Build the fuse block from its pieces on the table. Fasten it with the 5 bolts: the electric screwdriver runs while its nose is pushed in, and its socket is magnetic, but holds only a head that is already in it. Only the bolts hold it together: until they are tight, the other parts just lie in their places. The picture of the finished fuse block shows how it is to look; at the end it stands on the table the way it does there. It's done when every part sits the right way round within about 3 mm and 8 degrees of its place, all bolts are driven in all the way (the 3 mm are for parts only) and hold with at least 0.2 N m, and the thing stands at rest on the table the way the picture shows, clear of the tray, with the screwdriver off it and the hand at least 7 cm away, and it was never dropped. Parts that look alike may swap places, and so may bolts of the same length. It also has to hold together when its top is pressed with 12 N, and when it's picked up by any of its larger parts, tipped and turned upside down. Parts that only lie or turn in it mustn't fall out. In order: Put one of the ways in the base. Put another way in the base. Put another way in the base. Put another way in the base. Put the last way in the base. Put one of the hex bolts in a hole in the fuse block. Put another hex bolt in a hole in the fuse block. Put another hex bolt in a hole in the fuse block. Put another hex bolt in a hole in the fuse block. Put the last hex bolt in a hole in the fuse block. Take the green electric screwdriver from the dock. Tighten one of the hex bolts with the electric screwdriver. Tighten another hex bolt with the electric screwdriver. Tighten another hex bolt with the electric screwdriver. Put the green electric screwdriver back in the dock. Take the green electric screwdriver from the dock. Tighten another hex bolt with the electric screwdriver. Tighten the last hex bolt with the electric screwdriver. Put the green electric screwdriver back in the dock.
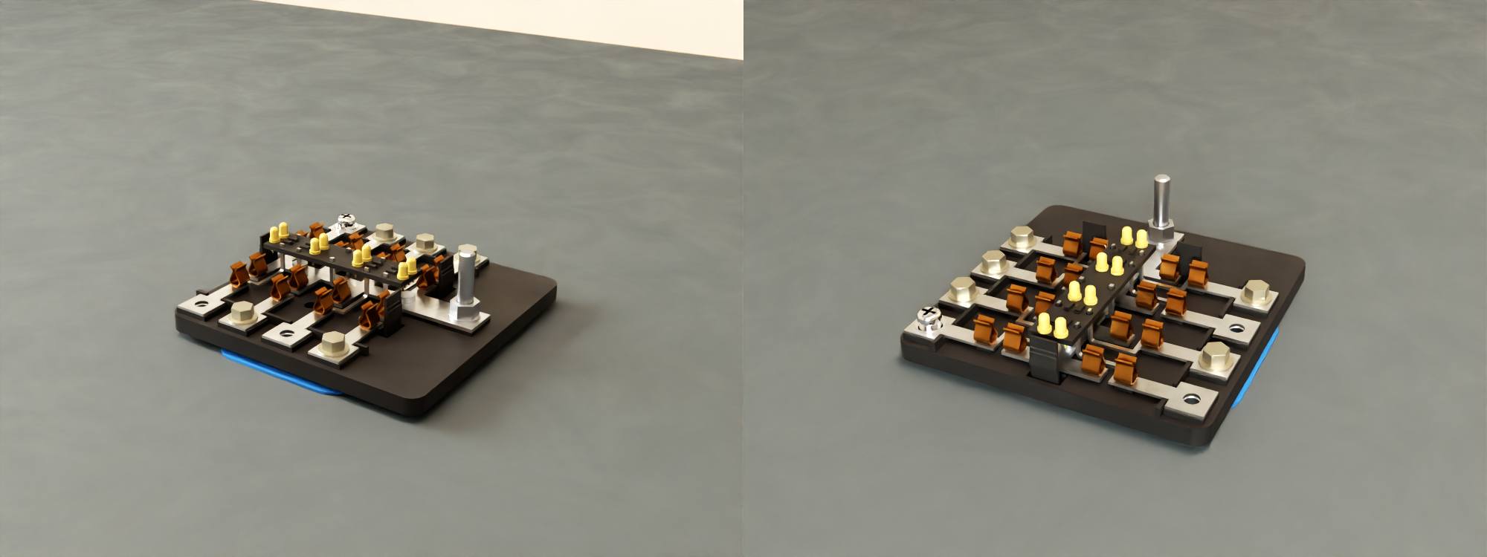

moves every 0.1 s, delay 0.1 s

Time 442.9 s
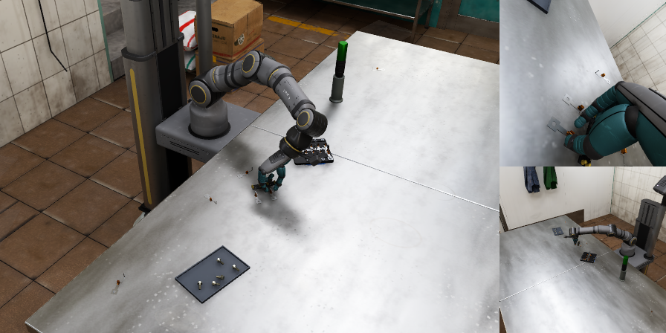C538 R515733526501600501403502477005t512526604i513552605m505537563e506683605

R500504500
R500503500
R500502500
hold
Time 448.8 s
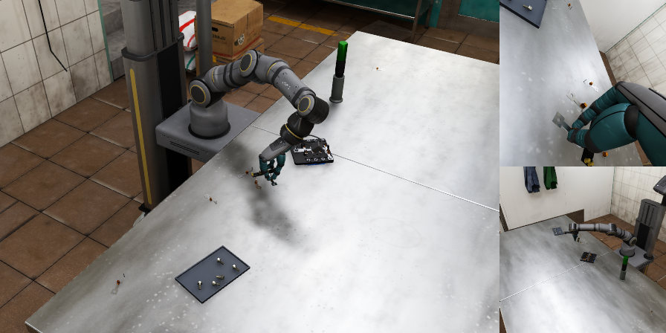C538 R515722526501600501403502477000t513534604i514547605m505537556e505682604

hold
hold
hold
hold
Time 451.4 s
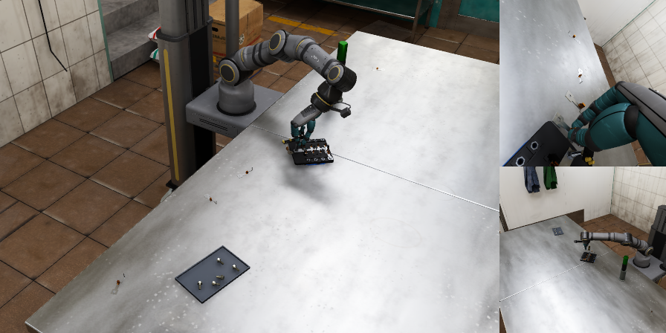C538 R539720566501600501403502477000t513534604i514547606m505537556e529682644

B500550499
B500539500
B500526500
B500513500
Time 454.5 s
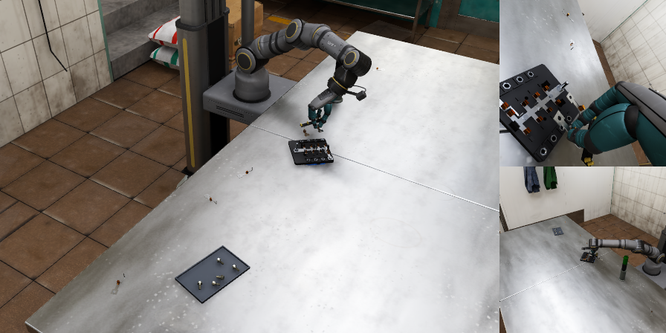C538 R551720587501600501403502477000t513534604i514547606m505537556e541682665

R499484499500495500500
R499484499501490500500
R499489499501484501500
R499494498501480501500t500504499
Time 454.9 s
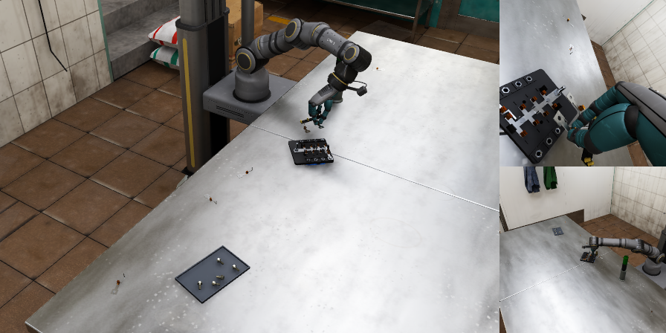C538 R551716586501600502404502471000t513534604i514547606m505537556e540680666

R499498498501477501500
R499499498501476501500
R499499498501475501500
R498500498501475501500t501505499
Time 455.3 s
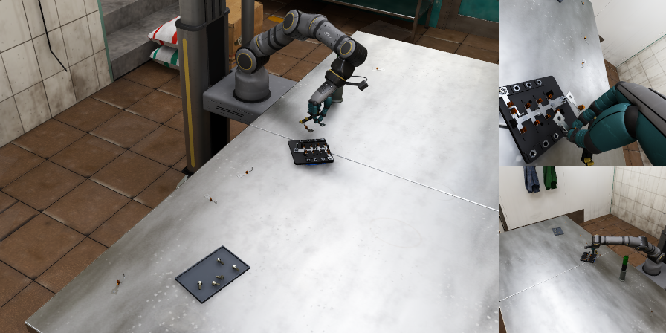C538 R551715586499600503414501448000t513534604i514547606m505537556e538674672

R499500498501475501500
R499500498501475501500
R499499498501475501500
R498499498500475501500
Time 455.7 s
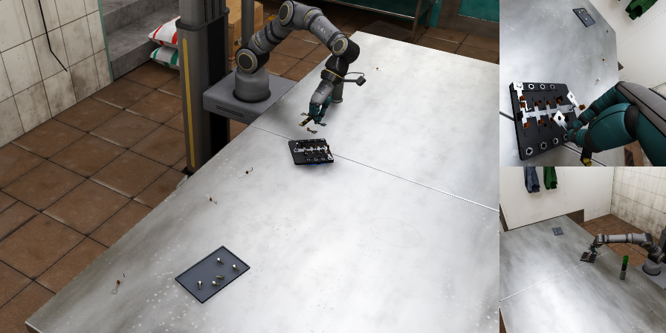C538 R550715585497600504432501426000t513534604i514547606m505537556e534668677

R498499498500475501500
R498500498500475501500
R499500498500475501500
R498500498500475501500
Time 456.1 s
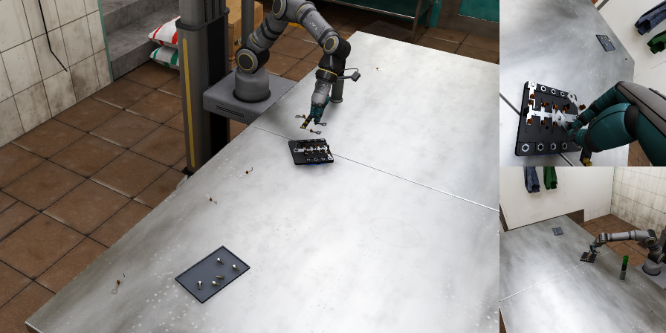C538 R550715584495600503456500410000t513534604i514547606m505537556e528664680

R499499498500475501500
R498499498501475502500
R499499498500475502500
R498500498500475502500
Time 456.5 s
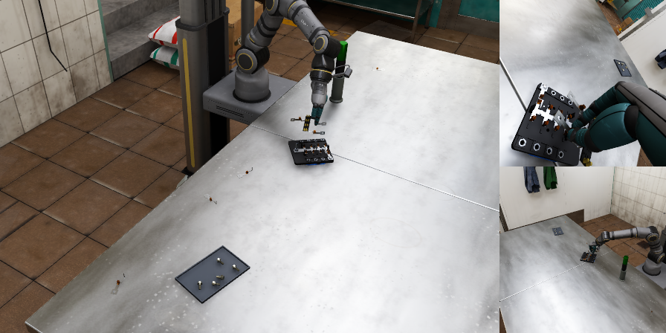C538 R550715583493600502479500402000t513534604i514547606m505537556e524661681

R498500498500475501500
R498500498500475501500
R498499498500476501500
R499500498500475501500
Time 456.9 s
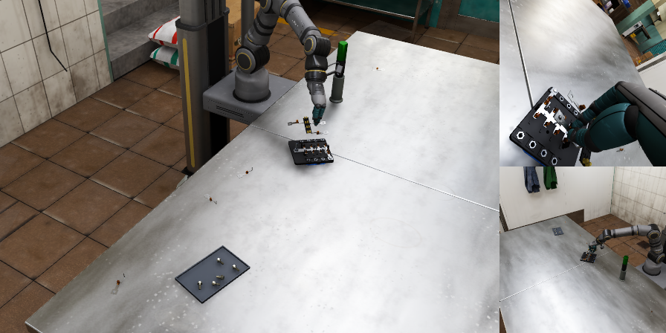C538 R549715583491600499511500401000t513534604i514547606m505537556e518659682

R498500498499475501500
R498500497499475501500
R498499498499475501500
R498499498499475501500
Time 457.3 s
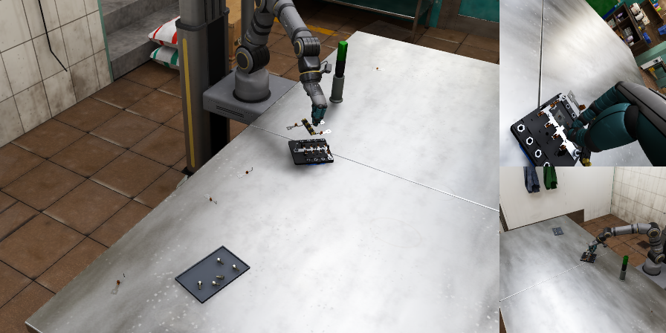C538 R549715582490599496535500406000t513534604i514547606m505537556e515659681

R498499498499475501500
R498500498499475501500
R498500498499475501500
R499500498499475501500
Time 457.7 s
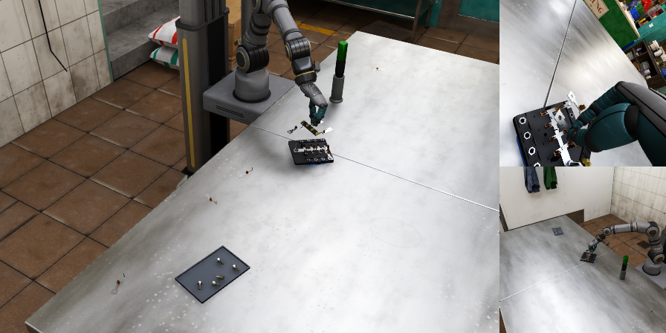C538 R548715581490599492562500422000t513534604i514547606m505537556e512659679

R498500498499475501500
R499500498499475501500
R498500498499475501500
R498500498499475500500
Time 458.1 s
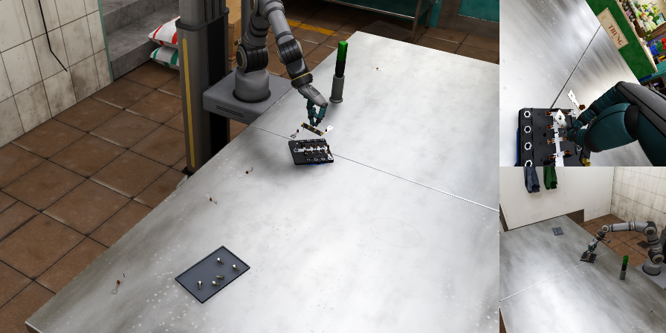C538 R548715581492599488579500439000t513534604i514547606m505537556e511660676

R497501498499475500500t500505498
R498500498499475500500
R498500498499475500500
R498500498498475500500
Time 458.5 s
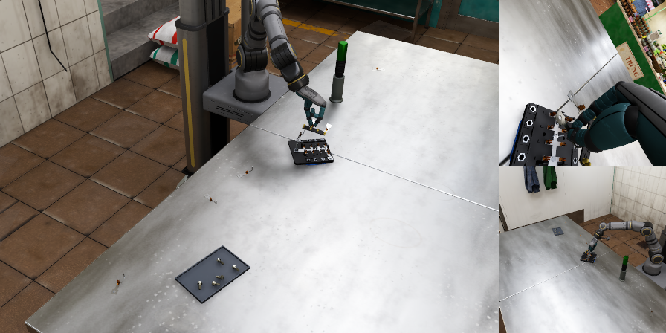C538 R547715580495599485594499467000t513534604i514547606m505537556e509663669

R498500498499476500500
R498500499499478500500
R499504499499482500500
R499509499499487500500
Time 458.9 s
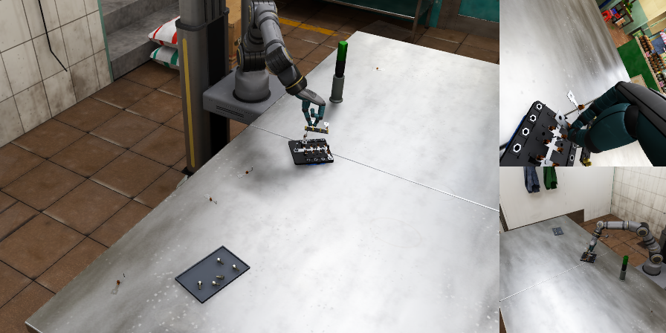C538 R547715580500598483600499493000t513534604i514547606m505537556e508667663

R500517499
R500524500
R500524500500499500500
R500520500
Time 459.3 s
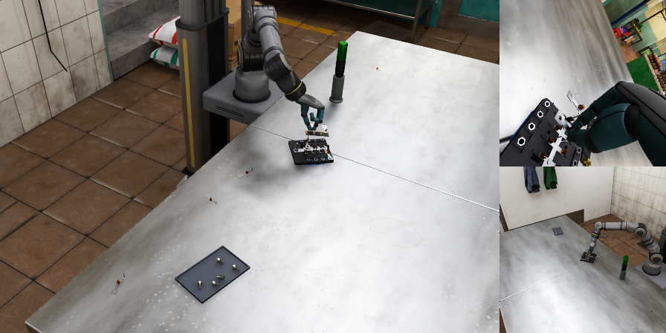C538 R547721579501598482600499502000t513534604i514547606m505537556e508668661

R500512500
hold
R501502500
hold
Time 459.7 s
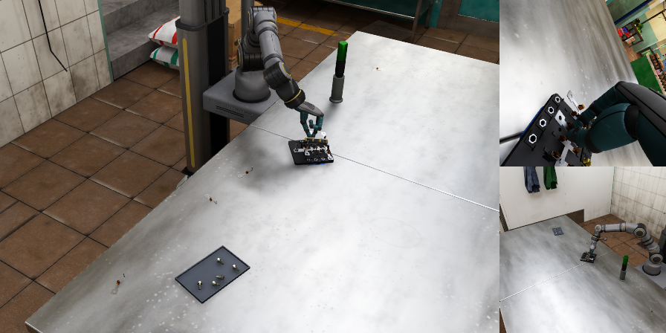C538 R546725579501598482600499502000t513534604i514547606m505537556e508668661

hold
R500500500
hold
Rt501504499
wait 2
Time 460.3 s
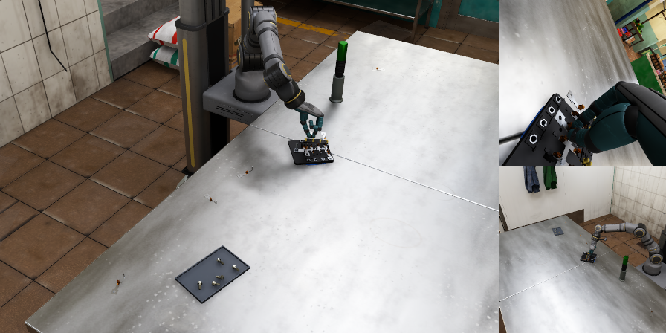C538 R547725579501598482600499502000t513534604i514547606m505537556e508668660

hold
Rt501505498
hold
hold
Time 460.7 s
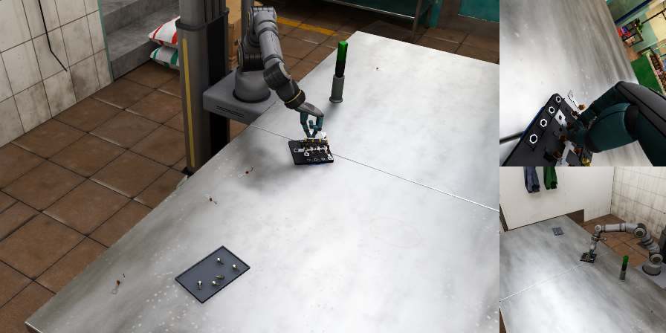C538 R547725579501598482600499502000t513534604i514547606m505537556e508668660

hold
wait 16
Rt500504499
hold
hold
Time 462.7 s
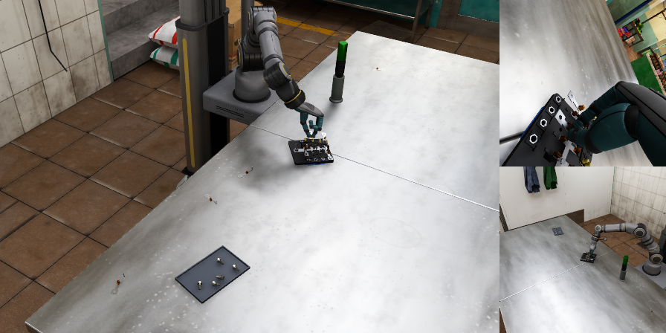C538 R547725579501598482600499502000t513534604i514547606m505537556e508668660

hold
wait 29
Rt501505498
hold
hold
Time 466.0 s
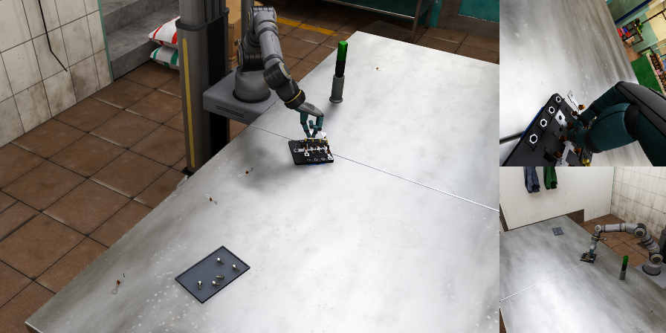C538 R547725579501598482600499502000t513534604i514547606m505537556e508668660

hold
hold
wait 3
R500501500499499499500t501504499
R500502501498499498500
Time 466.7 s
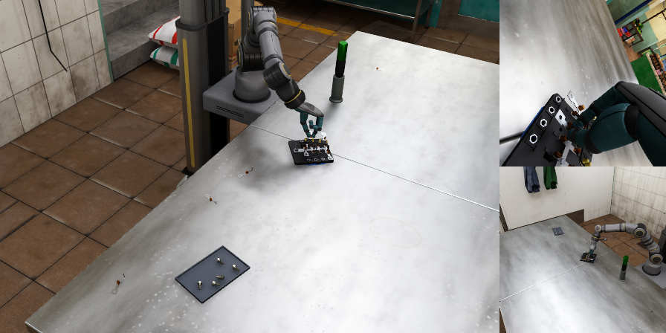C538 R547725579502598482600499503000t513534604i514547606m505537556e508668660

R499504501496498496500
R499504501496498495500
R499505501495497495500
R499505501495497495500
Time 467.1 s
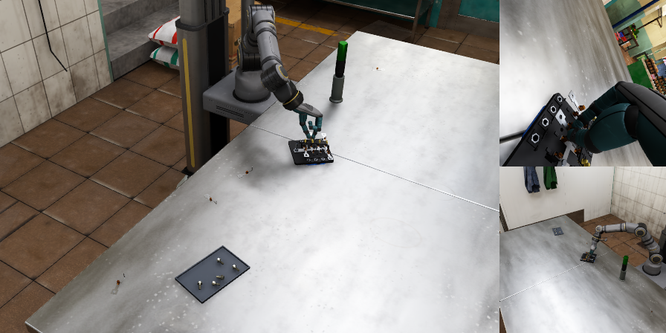C538 R546726580506597478600495505000t514534604i514547606m505537556e507668661

R500505501495497495500
R500505501496497495500
R499505501496498495500
R499506501497498496500
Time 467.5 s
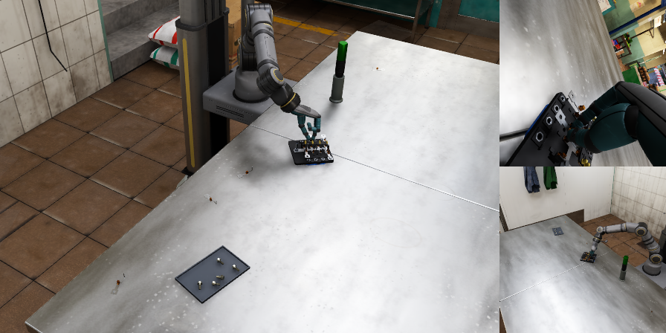C538 R546728580513595473599489509000t514534604i514547606m505537556e505667662

R500507501t500505499
R500507501499499499500
hold
hold
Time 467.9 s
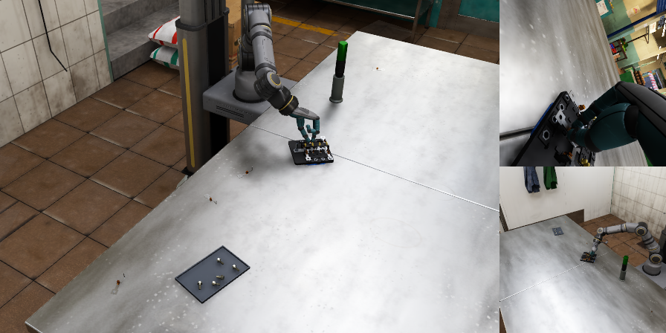C538 R546730580515595471599487510000t513534604i514547606m505537556e505667662

hold
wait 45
R501501500498500501500
R501502499497499501500
R500502499497499501500
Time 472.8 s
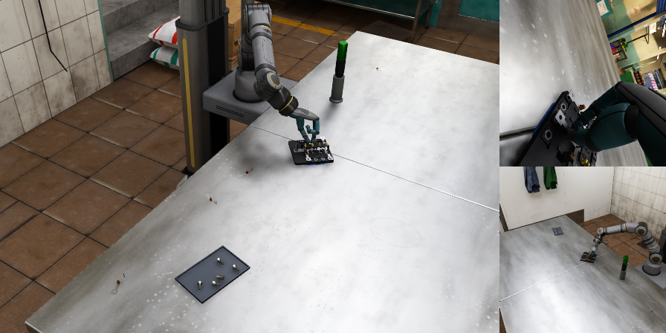C538 R546730580515594471599487510000t513534604i514547606m505537556e505667662

hold
hold
R501500500
hold
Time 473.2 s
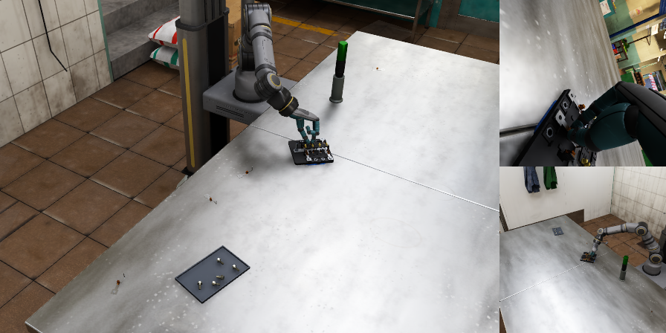C538 R546731580515594469599488511000t513534604i514547606m505537556e505667662

R501500501
hold
R499500500
R499500499500499500500t501505498
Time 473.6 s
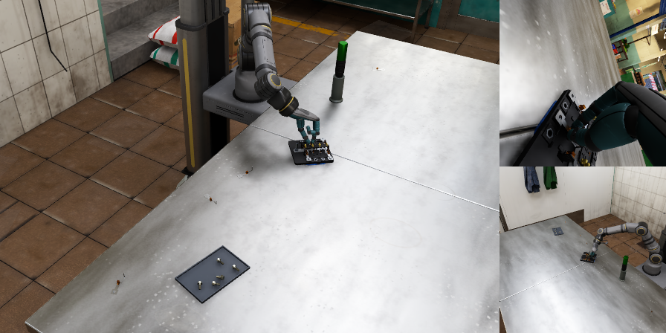C538 R546731580515594469599488511000t513534604i514547606m505537556e505667663

hold
R501500500500500500500
R501500501500502500500
hold
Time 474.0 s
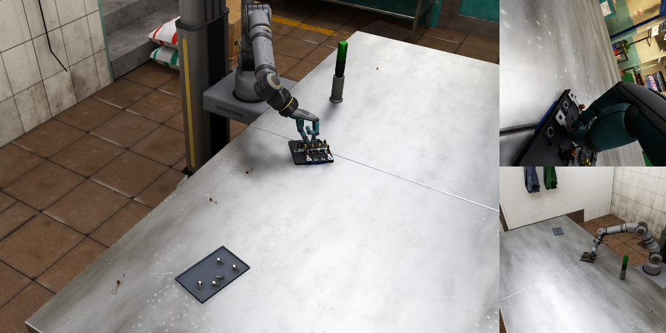C538 R546731580515594469599488512000t513534604i514547606m505537556e504667662

R501500500500500500500
hold
hold
hold
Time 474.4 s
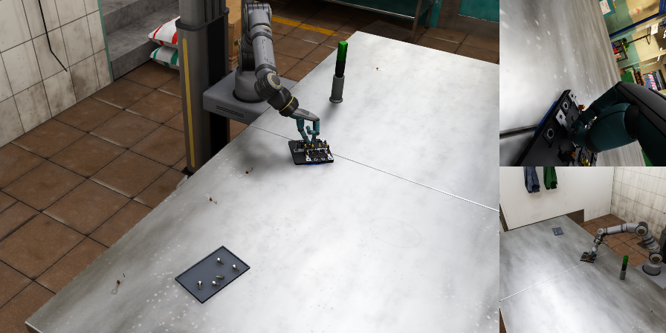C538 R546731580515594469599488511000t513534604i514547606m505537556e505667662

hold
hold
Rt500505498
hold
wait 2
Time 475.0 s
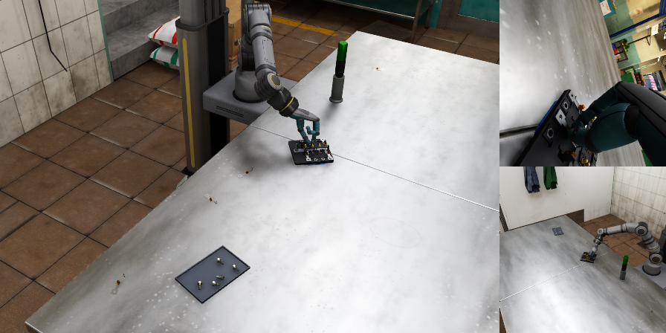C538 R546731580515594469599488512000t513534604i514547606m505537556e505667662

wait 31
Rt500503499i500497499
Rt500501500i500499500
Rt500499500i500501500
Rt500498500i500502500
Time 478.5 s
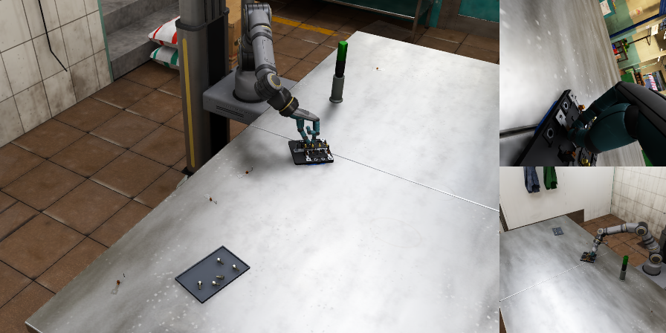C538 R546731580515594469599488512000t513533604i514548606m505537556e505667662

hold
R500500500
Ri500501500m500500501
Rt500499500m500500503
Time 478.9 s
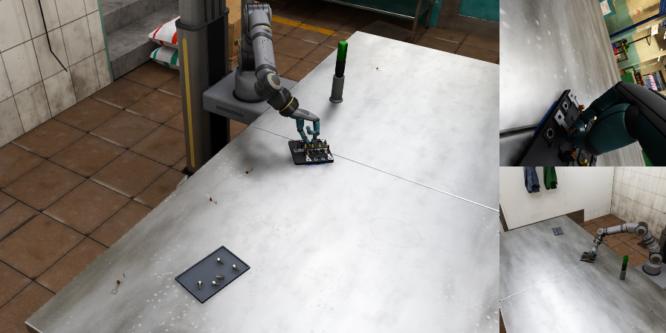C538 R546731580515594469599488512000t513532604i514549606m505537556e505667662

Rt500498500m500500505
hold
Rm500500503
Rm500500502
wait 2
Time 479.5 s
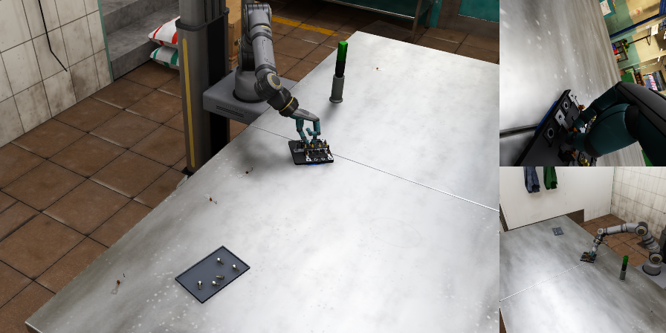C538 R546731580515594469599488512001t513530604i514550606m505537562e505667662

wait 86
R500497500
R500491500
R501481500
R501469500
R503458504500501500500t500496500i499503499
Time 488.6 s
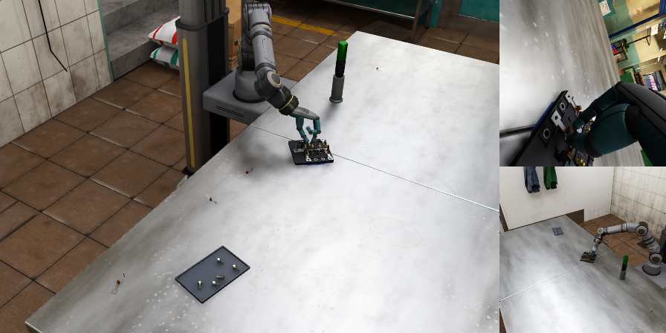C538 R546728580515594469599488512001t513530604i514550606m505537562e505666664

R508450512501502501500
R513444521502503501500
R518442528502503502500
R520442532502504502500
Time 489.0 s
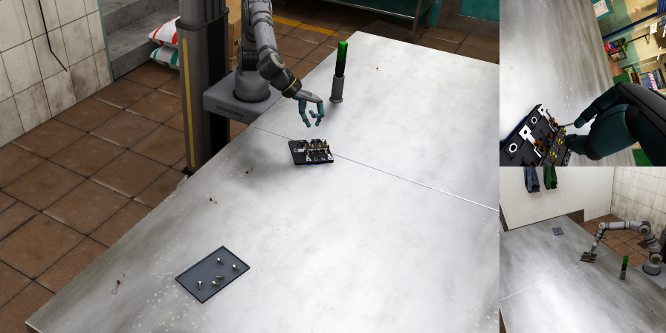C538 R548714583514594469599489510005t513526604i513552605m505537562e505663668

R521444534503505502500
R521445535503506502500
R522446536503507502500
R523446537503508502500
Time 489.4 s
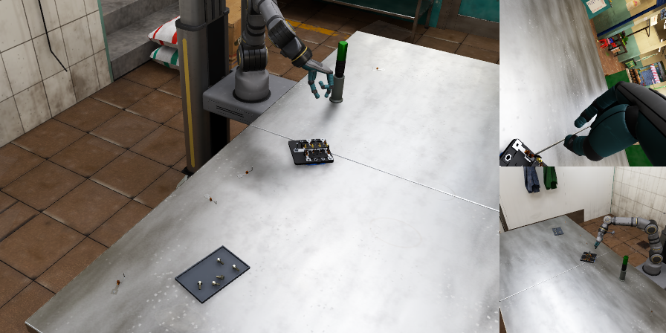C538 R555693595509595471600491503006t513526604i513552605m505537562e506657681

R524446538503509502500
R523447538504510501500
R523449539504510501500
R524453540504511501500
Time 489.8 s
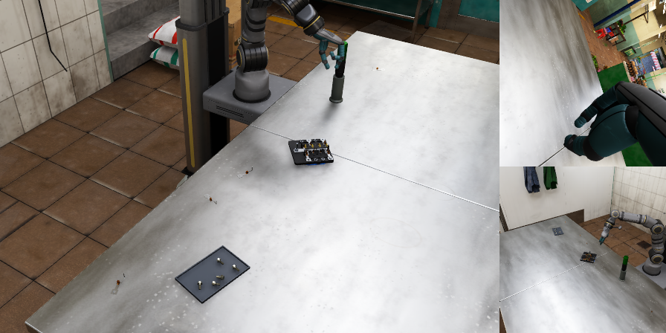C538 R562676608505596474600493493006t513526604i513552605m505537562e506656688

R527460543504512502500
R529467546504514502500
R531477549504516501500
R532485552505518501500
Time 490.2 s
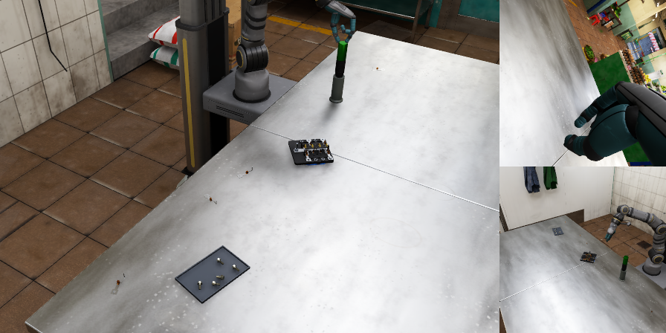C538 R570664620500597477598496481006t513526604i513552605m505537562e506655692

R534493554505520501500
R535497557505522501500
R536499558505523500500
R536499558505524500500
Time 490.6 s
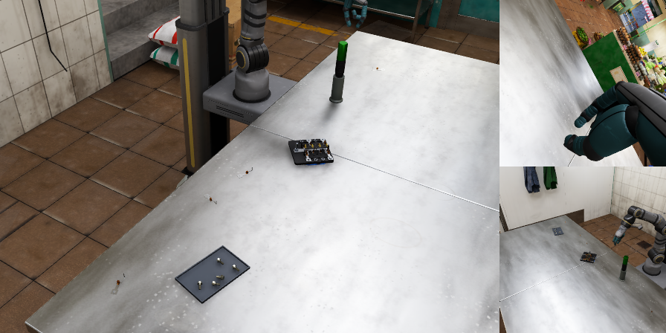C538 R580661638494598483592499460006t513526604i513552605m505537562e506654697

R536500557504524499500
R535502557504525500500
R534506556503525499500
R532513553503525499500
